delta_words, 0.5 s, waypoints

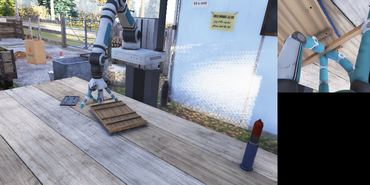R -212 464 1068, 0 100 0, -57 0 82, 8, tips 0 -12 133, 109 -36 133, 8 10 133, -8 10 132, -105 -34 136. Base. Camera 1293, 2 34 94, 100 -5 0

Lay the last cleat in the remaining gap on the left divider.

R right 118 up 4 near 82 cw 5 close 3t500501499i500500500m500498499r500499499l497499497 B500500500
